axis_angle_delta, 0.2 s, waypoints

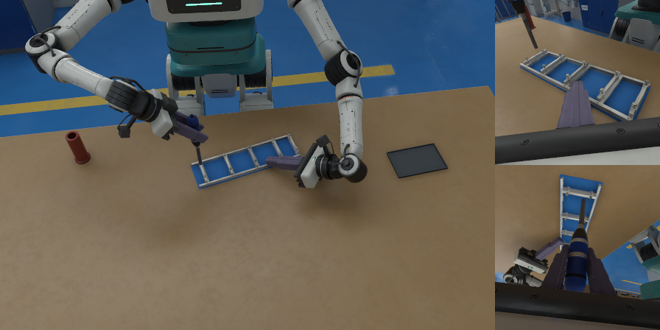R 449 -19 925, -22 60 -77, -94 -34 0, 30. L 446 170 787, -45 -80 -40, -87 49 0, 0. Base. Camera 1350 150 1920, -62 -3 -78, 1 100 -5

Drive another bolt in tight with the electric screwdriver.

right position: 2.7 0.8 -0.1; rotation: 0.11 -0.63 -0.76 0.2; gripper: 0.0
left position: -0.1 0.1 -0.5; rotation: 0.98 0.03 0.21 0.8; gripper: 0.0
base: 0.0 0.0 0.0
